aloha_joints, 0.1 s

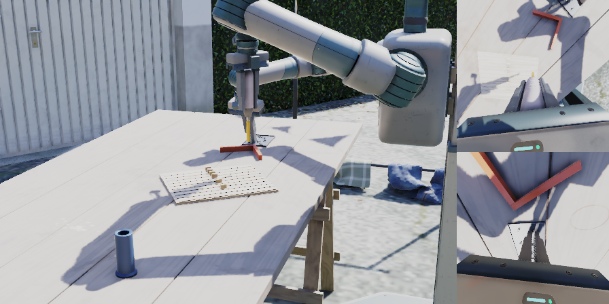R joints 79 40 -88 91 73 -101 152, 636 -324 19, -6 -30 -95, 98 -18 0, 6. L joints 116 15 -105 102 -67 78 42, 542 -1 225, 0 0 -100, -62 -78 0, 35. Torso joints 610. Base. Camera -41 1696 618, 34 -89 -29, -94 -35 -2
[2.028, 0.268, -1.838, 1.777, -1.162, 1.360, 0.736, 0.28, 1.381, 0.693, -1.535, 1.594, 1.274, -1.768, 2.648, 0.04, 0.610, 0.000, 0.000, 0.000]

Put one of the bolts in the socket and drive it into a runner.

[2.030, 0.267, -1.838, 1.777, -1.161, 1.361, 0.737, 0.00, 1.379, 0.693, -1.535, 1.592, 1.272, -1.766, 2.648, 0.06, 0.610, 0.000, 0.000, -0.001]
